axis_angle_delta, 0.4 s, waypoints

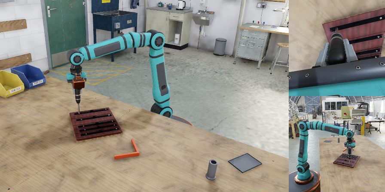R 649 -303 178, 0 0 -100, -81 59 0, 32. Base. Camera 1671 808 858, -77 -47 -43, -54 84 5

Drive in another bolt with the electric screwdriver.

position: 0.1 0.1 -0.5; rotation: 0.37 0.88 -0.31 0.1; gripper: 0.0
